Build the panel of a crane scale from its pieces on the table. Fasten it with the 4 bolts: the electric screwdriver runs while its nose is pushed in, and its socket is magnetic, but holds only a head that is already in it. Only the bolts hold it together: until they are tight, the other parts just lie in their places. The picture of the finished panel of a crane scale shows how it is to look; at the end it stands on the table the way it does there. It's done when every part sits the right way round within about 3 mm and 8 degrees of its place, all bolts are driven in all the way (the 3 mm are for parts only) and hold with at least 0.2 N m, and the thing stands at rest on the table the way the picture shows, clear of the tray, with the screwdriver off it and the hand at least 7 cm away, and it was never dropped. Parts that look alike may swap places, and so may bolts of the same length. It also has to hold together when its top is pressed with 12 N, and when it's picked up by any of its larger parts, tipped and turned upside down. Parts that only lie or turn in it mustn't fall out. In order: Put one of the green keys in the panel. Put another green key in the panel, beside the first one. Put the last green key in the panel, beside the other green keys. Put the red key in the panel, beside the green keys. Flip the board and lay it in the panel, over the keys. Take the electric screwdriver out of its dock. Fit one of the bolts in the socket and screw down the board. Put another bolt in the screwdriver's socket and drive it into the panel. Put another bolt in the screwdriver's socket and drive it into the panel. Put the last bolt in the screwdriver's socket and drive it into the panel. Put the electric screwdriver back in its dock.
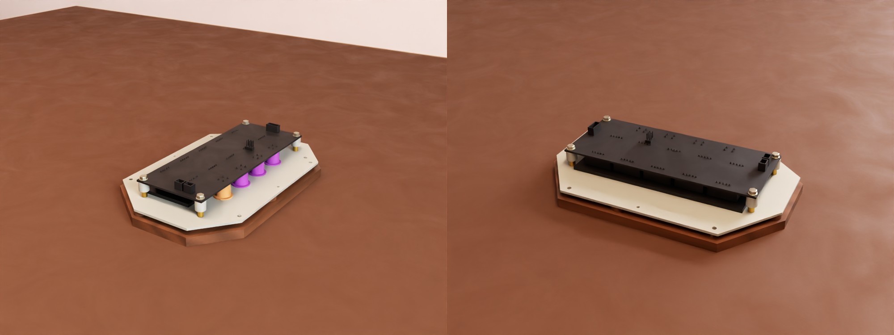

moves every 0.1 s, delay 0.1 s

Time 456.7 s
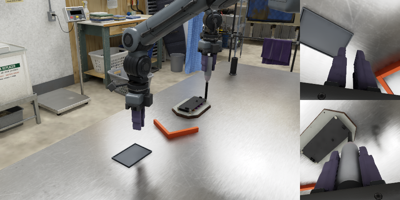C524 R565591538501600500592499539031e558483601 L490615448500600500536500593016e541503415

hold
R500504499
hold
R501504500
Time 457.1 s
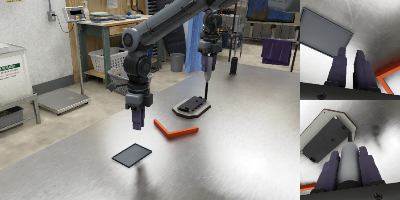C524 R565591538501600500592499539031e558483601 L490615448500600500536500593016e541503415

hold
hold
R500504499
hold
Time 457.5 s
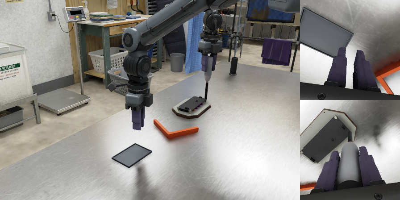C524 R565591538500600500592500539031e558484601 L489615448500600500536500593016e541503415

hold
R500504499
hold
hold
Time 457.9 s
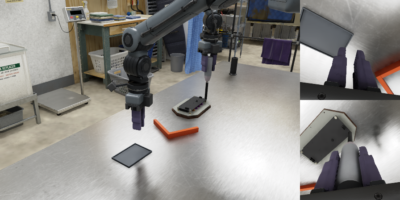C524 R565592538500600500592500539031e558484601 L490615448500600500536500593016e541503415

R501504499
hold
R500504499
hold
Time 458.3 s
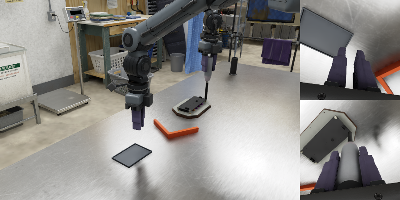C524 R565592538500600500592500539031e558484601 L490615448500600500536500593016e541503415

hold
R500504500
hold
hold
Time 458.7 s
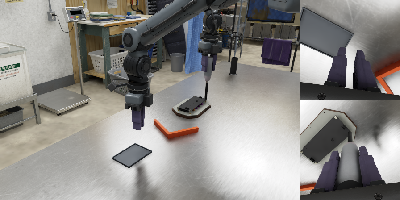C524 R565592538500600500592500539031e558484601 L490615448500600500536500593016e541503415

hold
hold
hold
hold
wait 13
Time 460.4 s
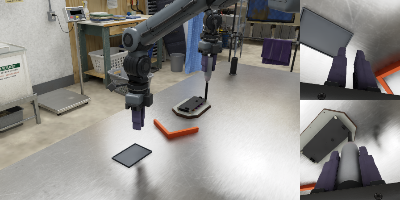C524 R565592538500600500592500539031e558484601 L490615448500600500536500593016e541503415

hold
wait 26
R500503500
R500500501498500501500
R501499504496500501500
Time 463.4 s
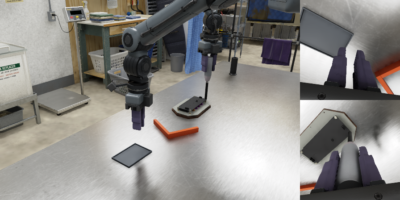C524 R565591539500600499592500539031e558484602 L490615447500600500536500593016e541503415

R501501508493500501500
R501502510491500502500
R502503512491501502500
R502503512490501502500
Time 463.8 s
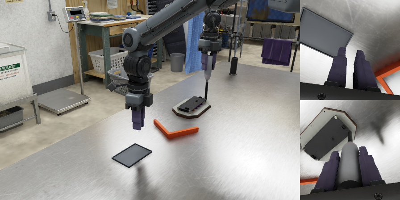C524 R566591543498599487592507538031e567485616 L490615448500600500536500593016e541503415

R502504512490500502500
R502504511491500502500
R502504510491500502500
R501504510491500502500
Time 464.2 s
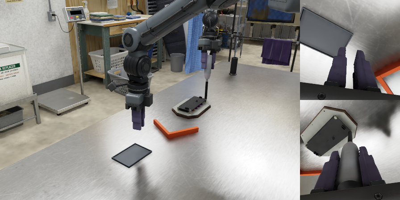C524 R566592548496596472592514537031e581488632 L490615448500600500536500593016e541503415

R501504509492500501500e531512522
R501503507494501501500
R501500504496501501500
R500495501
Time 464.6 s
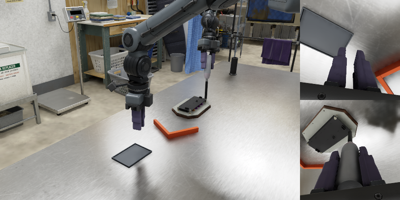C524 R567593551495593463592519535031e591491639 L490615447500600500536500593016e541503415

R500488500
R502484508500499500500
R506484524501498501500
R510483537502497501500
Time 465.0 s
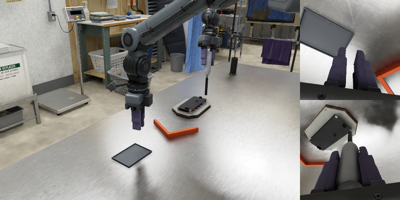C524 R569586558495593464591520537031e597488643 L489615447500600500536500593016e541503415

R512482543502496501500
R514483545502495501500
R516485547503495501500
R518487547504495501500
